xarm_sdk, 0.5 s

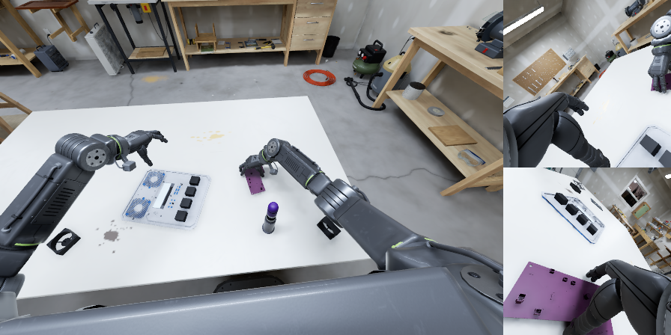R 574 -56 779, 1 0 -100, 26 97 0, 81, tips 13 -8 104, 20 87 105, 5 87 105, -9 33 56, -18 32 50. L 542 261 1006, 23 -11 -97, -87 41 -26, 77, tips 12 5 105, 20 -84 105, 5 -84 105, -8 -34 56, -18 -32 50. Base. Head -6 54. Camera 127 -6 1450, 58 -6 -81, -10 -99 0
right.set_servo_cartesian([573.7, -56.2, 778.5, -179.9, 0.6, 165.2])
right.set_gripper_position(850)
right.move_thumb(12.6, -8.5, 103.9)
right.move_index(19.6, 86.9, 105.1)
right.move_middle(5.2, 87.2, 105.2)
right.move_ring(-8.9, 33.4, 56.0)
right.move_little(-17.7, 32.3, 50.4)
left.set_servo_cartesian([542.3, 261.0, 1005.7, -165.0, 0.0, -115.2])
left.set_gripper_position(809)
left.move_thumb(12.3, 5.2, 104.6)
left.move_index(20.2, -84.1, 105.4)
left.move_middle(5.4, -84.1, 105.4)
left.move_ring(-8.2, -33.7, 55.7)
left.move_little(-18.0, -32.5, 50.2)
base.move(0.0, 0.0, 0.0)
head.move(-5.9, 54.0)

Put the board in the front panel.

right.set_servo_cartesian([574.1, -56.3, 773.2, -179.8, 0.6, 165.2])
right.move_thumb(12.6, -8.6, 104.2)
right.move_index(19.6, 86.9, 105.3)
right.move_middle(5.2, 87.0, 105.2)
right.move_ring(-9.4, 34.0, 56.3)
right.move_little(-18.2, 33.0, 50.7)
left.set_servo_cartesian([542.5, 261.2, 1005.5, -165.0, 0.1, -115.2])
left.set_gripper_position(808)
left.move_thumb(12.3, 6.2, 104.6)
left.move_index(20.2, -83.5, 104.8)
left.move_middle(5.3, -84.5, 105.4)
left.move_ring(-8.3, -33.5, 55.0)
left.move_little(-17.5, -32.3, 49.6)
